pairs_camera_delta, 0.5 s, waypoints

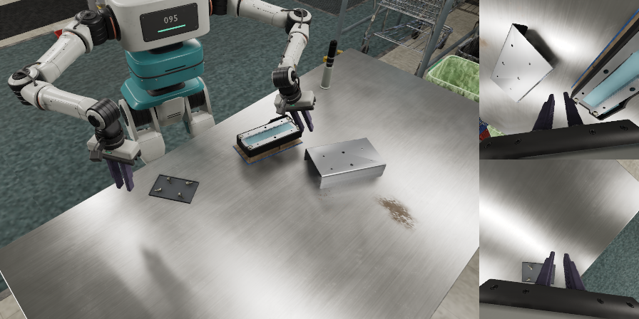R -334 73 1103, -1 72 70, -95 -22 21, 22. L 243 -116 1378, 41 55 73, -87 0 49, 23. Base. Camera 1745, 1 -71 -70

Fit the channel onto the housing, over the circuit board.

R: position x=-1 y=+0 z=+0 rotation rx=+0.5 ry=+0.2 rz=-0.1 | L: position x=-31 y=+55 z=-29 rotation rx=+24.2 ry=+29.8 rz=+24.1 grip=+3 | base forward=+0 left=+0 turn_left=+0.0
